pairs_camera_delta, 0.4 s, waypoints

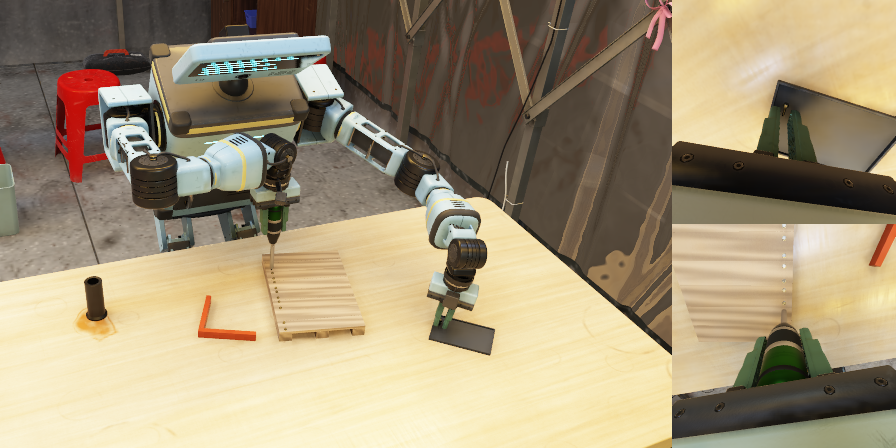R -154 8 1810, -8 84 53, -90 17 -40, 38. L 255 236 1783, -20 81 55, 95 30 -9, 11. Base. Camera 1150, 9 -84 -54

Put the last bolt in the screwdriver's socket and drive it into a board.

R: position x=+0 y=+3 z=+2 rotation rx=+0.2 ry=+0.1 rz=+0.0 grip=-37 | L: position x=-1 y=+1 z=+1 rotation rx=+0.4 ry=-0.1 rz=+0.2 grip=-4
